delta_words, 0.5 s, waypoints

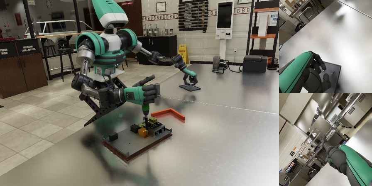R 56 244 792, 88 -6 48, 47 -9 -88, 0, tips 66 95 80, 22 46 77, 5 44 77, -11 42 75, -29 45 75. L 352 455 1425, 0 100 0, -93 0 36, 3, tips 17 -34 106, 18 -60 108, 6 -44 74, -10 -40 66, -21 -39 60. Base. Camera 484, -2 32 95, 100 6 0

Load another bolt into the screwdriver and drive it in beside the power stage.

R left 2 down 6 away 10 tipaway 0t498501500i500500497m500501496r500500497l500500499 L right 0 open 1t500500500i500500500m500500500l500500500 B500500500
